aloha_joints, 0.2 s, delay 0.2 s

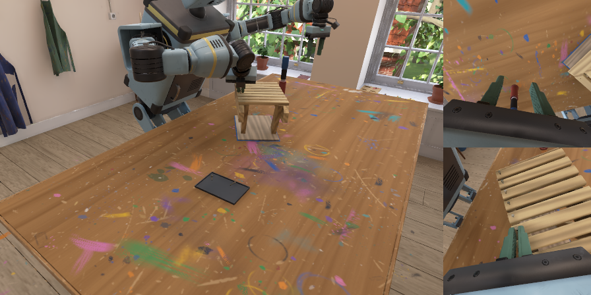R joints 125 44 -92 113 -54 67 122, 406 -75 201, -31 54 -78, 87 49 0, 6. L joints 139 60 -91 89 100 -106 1, 521 400 281, 0 -1 -100, -49 -87 0, 52. Torso joints 368. Base. Camera 974 -1011 563, -50 71 -50, 81 58 2
[2.427, 1.047, -1.590, 1.559, 1.744, -1.842, 0.020, 0.47, 2.186, 0.771, -1.613, 1.965, -0.939, 1.171, 2.127, 0.06, 0.368, 0.000, 0.000, 0.000]

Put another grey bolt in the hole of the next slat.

[2.427, 1.048, -1.590, 1.558, 1.745, -1.842, 0.019, 0.47, 2.179, 0.771, -1.617, 1.966, -0.946, 1.166, 2.124, 0.00, 0.368, 0.000, 0.000, 0.000]
